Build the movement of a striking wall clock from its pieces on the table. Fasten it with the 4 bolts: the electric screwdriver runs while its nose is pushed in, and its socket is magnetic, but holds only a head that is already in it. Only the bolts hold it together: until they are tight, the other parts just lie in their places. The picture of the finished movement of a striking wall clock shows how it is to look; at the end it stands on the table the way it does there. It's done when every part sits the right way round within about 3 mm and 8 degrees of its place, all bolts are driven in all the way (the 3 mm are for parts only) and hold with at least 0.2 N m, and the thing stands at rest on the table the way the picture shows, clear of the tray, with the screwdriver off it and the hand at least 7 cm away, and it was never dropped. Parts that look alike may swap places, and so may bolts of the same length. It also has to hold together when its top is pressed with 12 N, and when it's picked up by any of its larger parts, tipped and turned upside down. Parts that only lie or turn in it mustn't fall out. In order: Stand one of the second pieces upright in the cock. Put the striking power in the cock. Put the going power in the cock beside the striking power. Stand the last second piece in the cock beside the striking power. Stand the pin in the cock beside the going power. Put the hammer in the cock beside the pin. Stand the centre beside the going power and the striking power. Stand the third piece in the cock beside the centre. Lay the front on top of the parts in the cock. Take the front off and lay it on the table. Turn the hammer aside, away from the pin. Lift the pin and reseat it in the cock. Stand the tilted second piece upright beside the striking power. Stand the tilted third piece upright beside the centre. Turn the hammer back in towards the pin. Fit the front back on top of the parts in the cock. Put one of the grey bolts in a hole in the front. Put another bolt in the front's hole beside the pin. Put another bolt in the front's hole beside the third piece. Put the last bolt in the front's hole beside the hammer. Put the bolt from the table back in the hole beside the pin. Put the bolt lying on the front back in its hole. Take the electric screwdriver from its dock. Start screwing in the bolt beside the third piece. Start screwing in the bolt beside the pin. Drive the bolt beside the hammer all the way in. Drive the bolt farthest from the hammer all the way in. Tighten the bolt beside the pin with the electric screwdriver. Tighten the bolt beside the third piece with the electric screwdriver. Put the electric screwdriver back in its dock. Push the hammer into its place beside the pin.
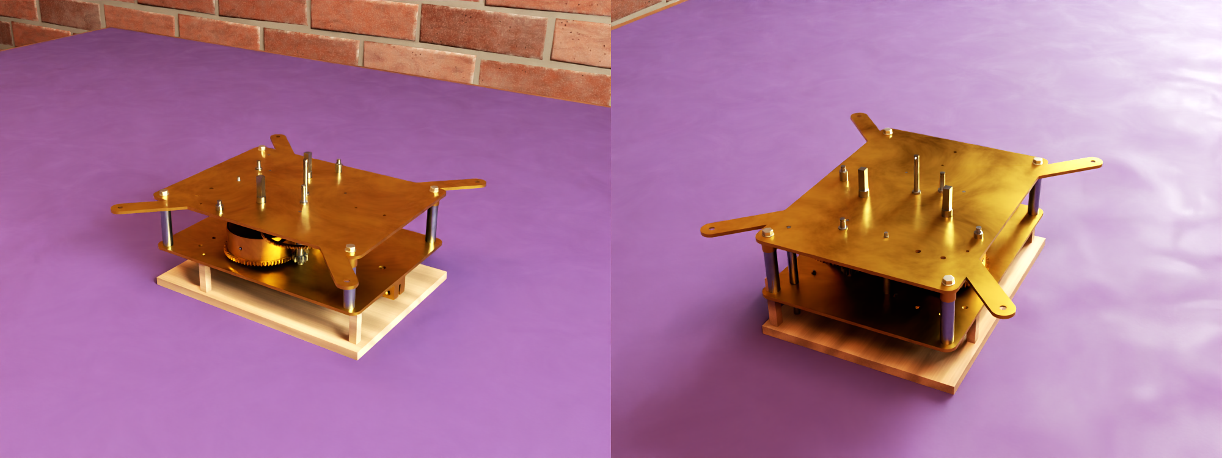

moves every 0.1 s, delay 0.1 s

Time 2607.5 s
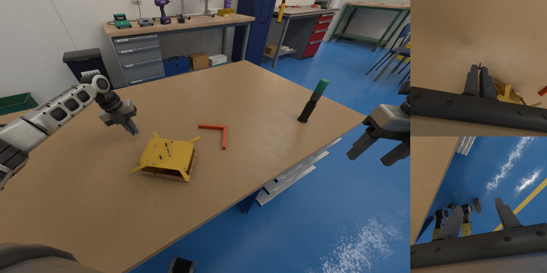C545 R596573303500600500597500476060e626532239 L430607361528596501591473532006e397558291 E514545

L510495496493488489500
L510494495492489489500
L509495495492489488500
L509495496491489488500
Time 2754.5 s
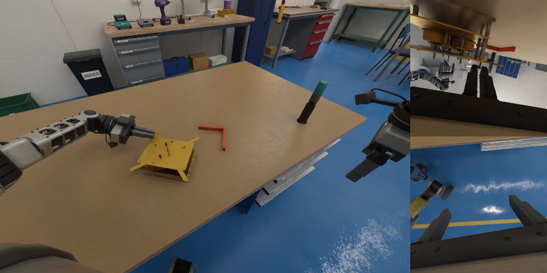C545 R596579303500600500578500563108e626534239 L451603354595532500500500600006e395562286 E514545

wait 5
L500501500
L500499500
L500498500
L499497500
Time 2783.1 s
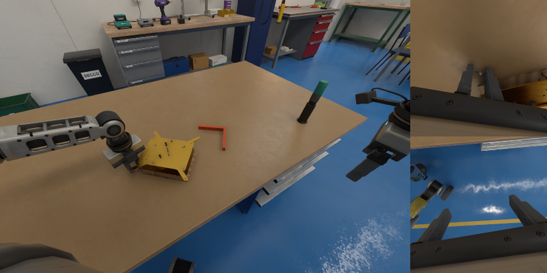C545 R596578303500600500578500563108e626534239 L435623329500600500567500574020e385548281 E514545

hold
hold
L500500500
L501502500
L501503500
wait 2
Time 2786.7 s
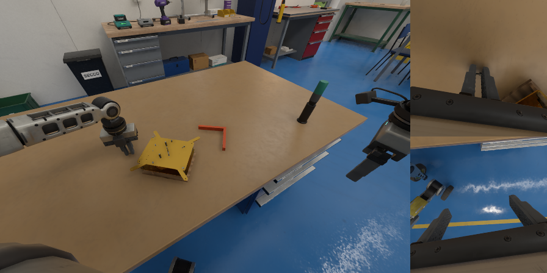C545 R596578303500600500578500563108e626534239 L423623347500600499595501531011e390550286 E514545

L499504499
hold
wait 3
L500501500500500500515
L500501500500500500508
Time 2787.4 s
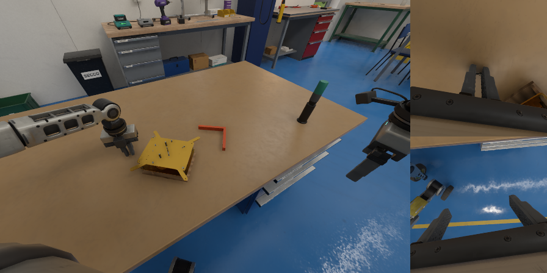C545 R596579303500600500578500563108e626534239 L423624347500600500595501531011e390550286 E514545

hold
hold
hold
hold
hold
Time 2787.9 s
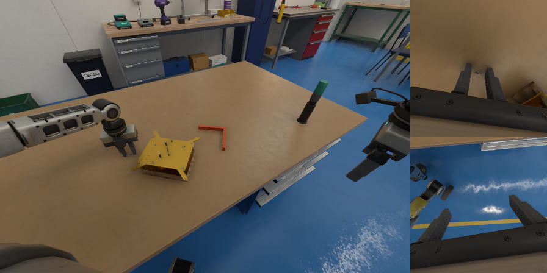C545 R596579303500600500578500563108e626534239 L423624347500600500595501531026e390550286 E514545

hold
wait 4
L500500500
L500494500500499500500
L501488499500497500503
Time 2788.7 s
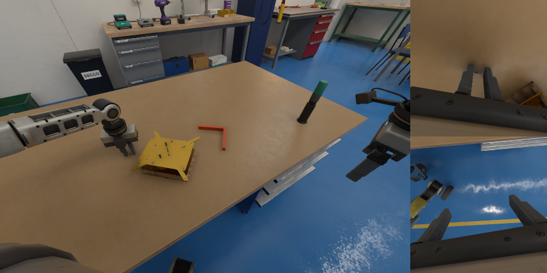C545 R596579303500600500578500563108e626534239 L423624347500600500595500531019e390550286 E514545

L501488499500492500500
L500494500500487501500
L500496501500484501495
L500496500499483501500
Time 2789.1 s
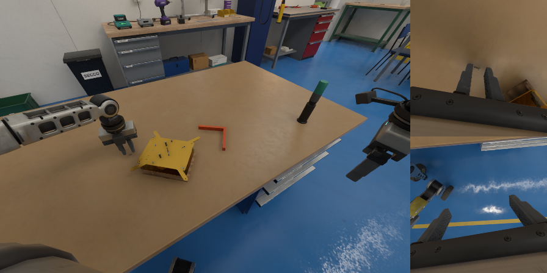C545 R596578303500600500578500563108e626534239 L423620347499600500591501542022e389549286 E514545

L500497500500483501500
L500497500500483501500
L500497500500482501500e501496502
L501496500500482501500
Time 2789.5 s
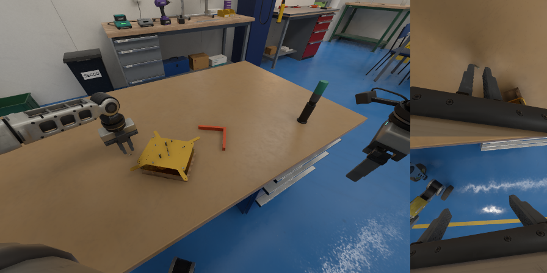C545 R596578303500600500578500563108e626534239 L423619347498600499577502564017e389549286 E514545

R500500500 L501496500500483501503
L500497500500483501500
L500497500500483501495
L500497500500483501500
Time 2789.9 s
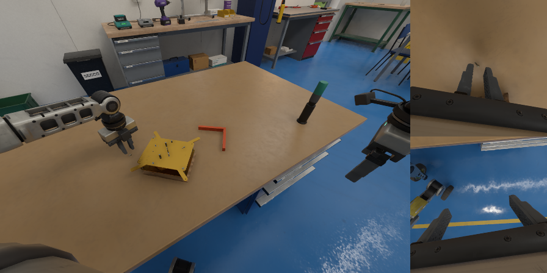C545 R596579303500600500578500563108e626535239 L424618347497600498557503582020e390549287 E514545

L501497500501483501500
L501497500501483501500
L500497499500483501500
L500497499500483501500
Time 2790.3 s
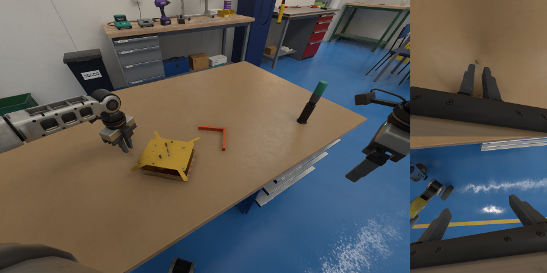C545 R596579303500600500578500563108e626534239 L424616347495600498533503594015e390549287 E514545

L501497499501483502500
L501497499501483502503
L501497500501483501500
L500496500501483501494
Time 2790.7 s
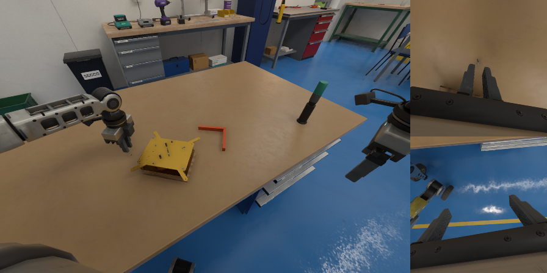C545 R596579303500600500578500563108e626535239 L424615346494600498508503600018e390549287 E514545

L500496500501483501500
L500497500501483501500
L500498499501484501500
L500498499501486501500
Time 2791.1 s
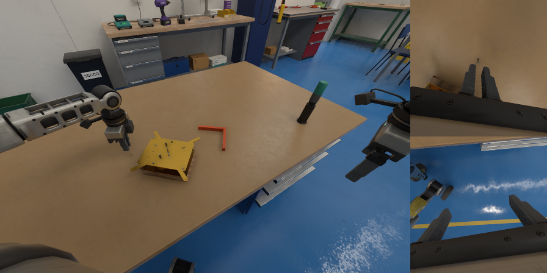C545 R596579303500600500578500563108e626535239 L424613347493600498481501598012e390549287 E514545

L500498500500492501500
hold
hold
hold
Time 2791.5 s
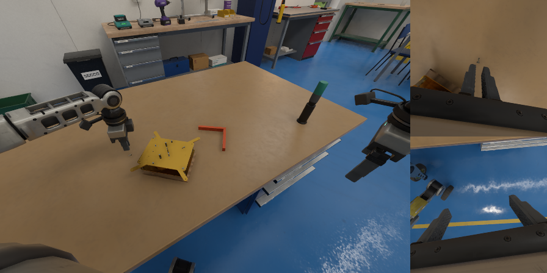C545 R596579303500600500578500563108e626535239 L424613346492600497469500595012e390550287 E514545

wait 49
L500501500
L501510500
L503521500500499500500
L504523500
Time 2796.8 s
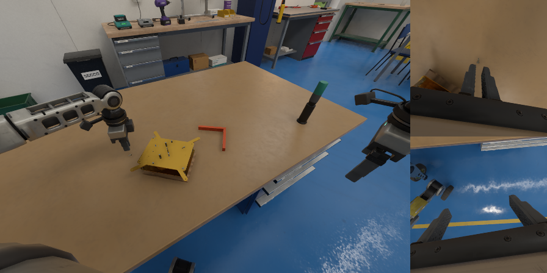C545 R596579303500600500578500563108e626534239 L424614346492600497469500595012e391550287 E514545

L503519500e504504503
L502514500
L501510501
hold
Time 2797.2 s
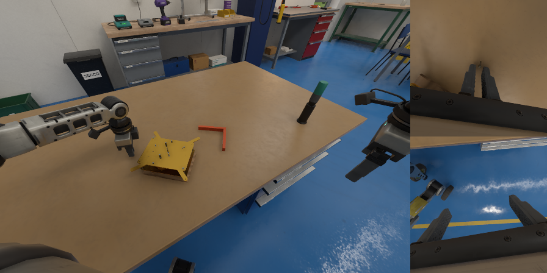C545 R596579303500600500578500563108e626534239 L425623346492600497468500595012e393553288 E514545

hold
L500500500
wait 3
L499501500
L498502500
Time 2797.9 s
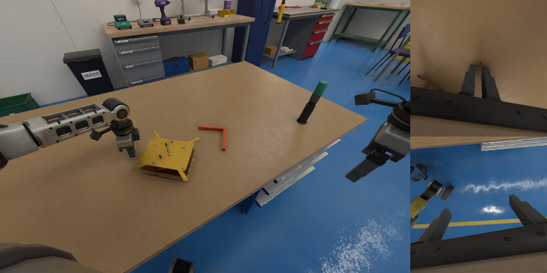C545 R596579303500600500578500563108e626535239 L426624347492600497468500595012e393553288 E514545

L499502500
hold
L499501500500500500488
hold
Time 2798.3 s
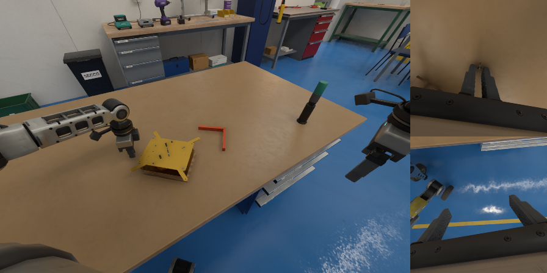C545 R596579303500600500578500563108e626535239 L425625347492600497468500595012e393553288 E514545

hold
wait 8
L500496501
L500491501
L500484501
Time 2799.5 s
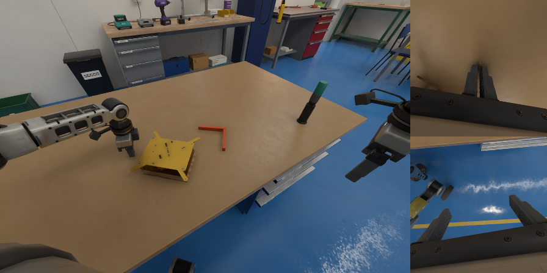C545 R596579303500600500578500563108e626534239 L425623347492600497468500595006e393553288 E514545

L501481500
L501479500
L501481500
L500488500
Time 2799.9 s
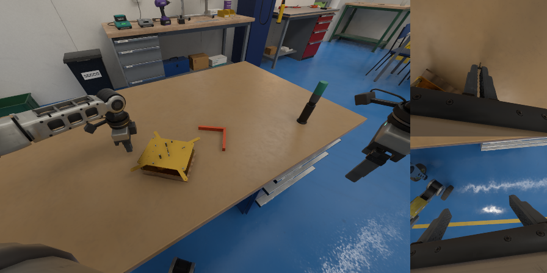C545 R596579303500600500578500563108e626535239 L425615347492600497468500595006e392551288 E514545

hold
hold
hold
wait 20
L502499498498502497500
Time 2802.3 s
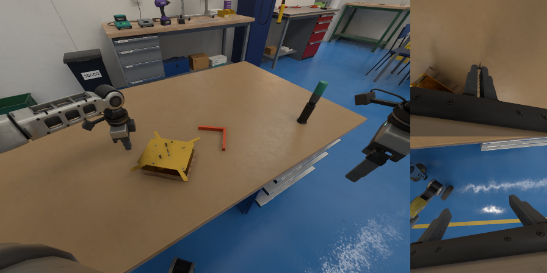C545 R596579303500600500578500563108e626534239 L425613347492600497468500595006e391550288 E514545

L506497494496505492500
L508495492494508488500
L509493491493509486500
L509493491494509485500
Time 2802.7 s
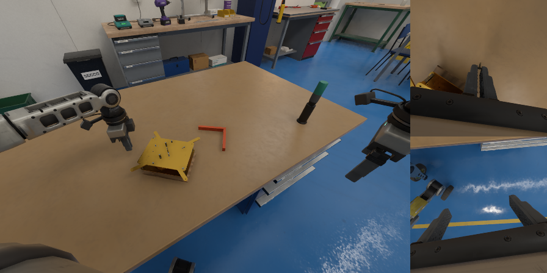C545 R596579303500600500578500563108e626535239 L427612345502600492475508597006e390549287 E514545

L509493491494509484500
L508493491495509484500
L509494491495509484500
L509493491496509484500
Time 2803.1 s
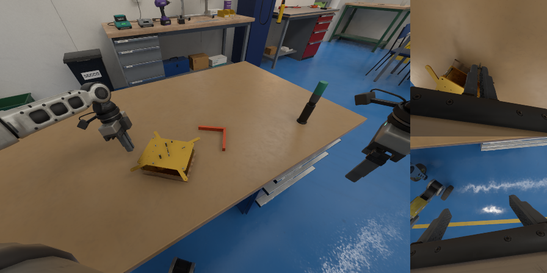C545 R596579303500600500578500563108e626535239 L431609341523595482492521598006e389549285 E514545

L509492491496509484500
L508492491497509484500
L509493491497508484500
L508493491497508483500
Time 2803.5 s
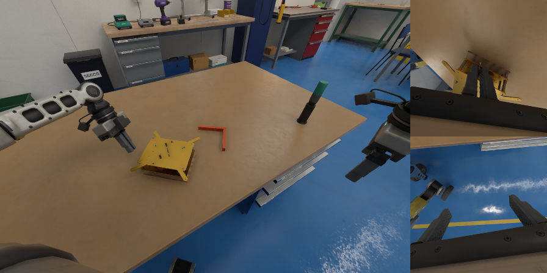C545 R596579303500600500578500563108e626534239 L435606337543586472512525596006e389550284 E514545

L508493490498508483500
L507492491498507483500
L507491491498506483500
L508491492499506482500
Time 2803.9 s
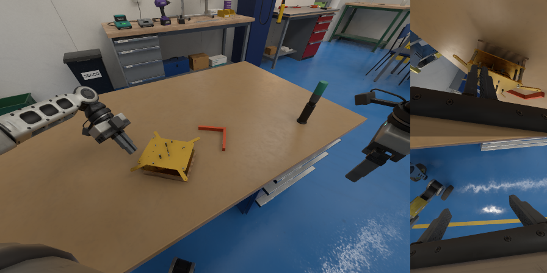C545 R596579303500600500578500563108e626535239 L439602333559572463529523593006e389552284 E514545

L508492491500506482500e501504500
L507492491500505482500
L506490492500505482500
L506490493500505482500
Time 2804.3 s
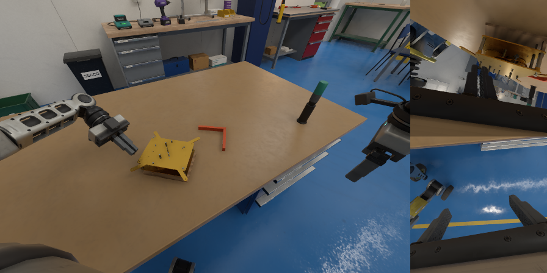C545 R596579303500600500578500563108e626534239 L442598329573553457542514590006e389554283 E514545

L506491492500504482500
L505500493500503486500
L503513497500501492500
L501515499
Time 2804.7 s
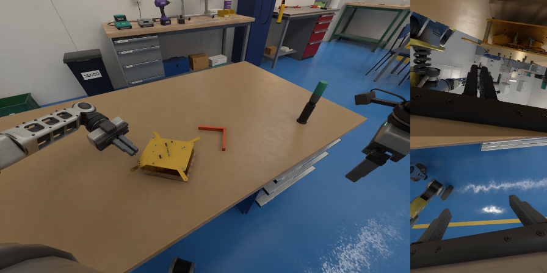C545 R596579303500600500578500563108e626534239 L444596326581534453549502587006e391558283 E514545

hold
hold
hold
hold
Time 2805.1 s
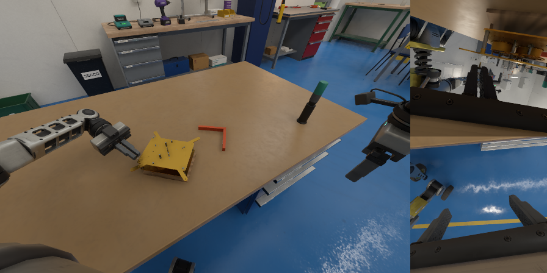C545 R596579303500600500578500563108e626534239 L445600325582532453550501587006e392560283 E514545

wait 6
L500503500
L501506500501501499500
L501507500
L501506499500500500500
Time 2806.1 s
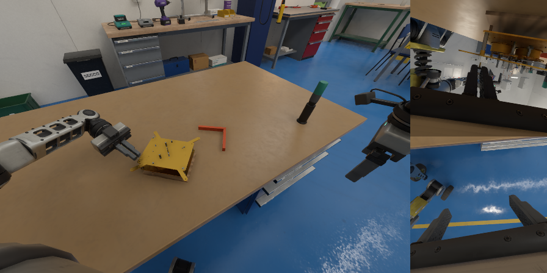C545 R596579303500600500578500563108e626534239 L445601325582532453550500587006e393561283 E514545

hold
hold
L500501500
hold
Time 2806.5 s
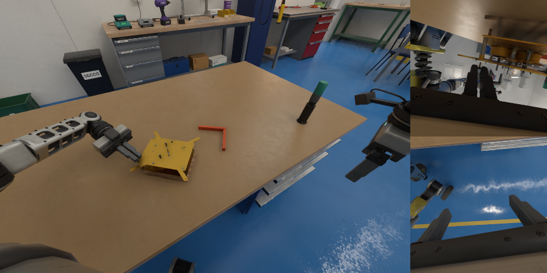C545 R596579303500600500578500563108e626534239 L445602325582532453550500587006e393562283 E514545

hold
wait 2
L500501500
L501502499
L501503499
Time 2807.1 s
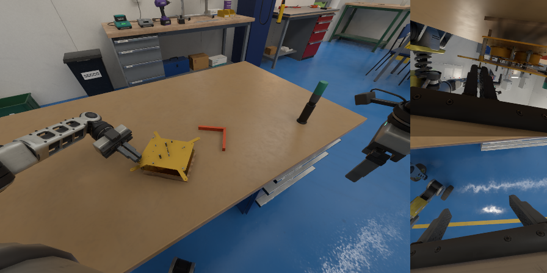C545 R596579303500600500578500563108e626534239 L445603325582532453550500587006e393562283 E514545

L501502500
hold
hold
hold
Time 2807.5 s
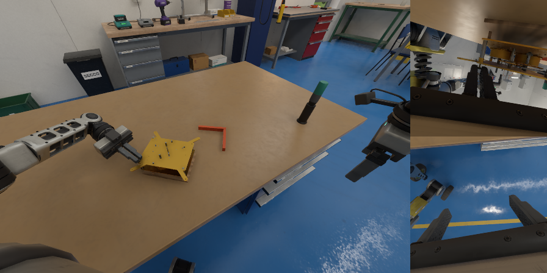C545 R596579303500600500578500563108e626534239 L445604325582532453550500587006e394562283 E514545

hold
hold
L500501500
hold
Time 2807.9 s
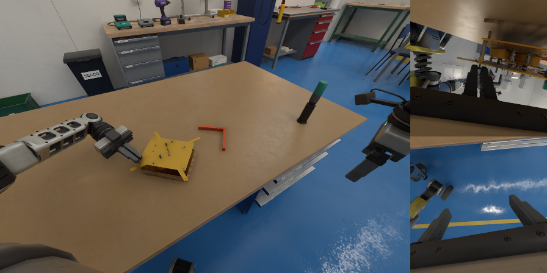C545 R596579303500600500578500563108e626534239 L445604325582532453550500587006e394562283 E514545

L500502499
L500502499
L500502499
L501501500
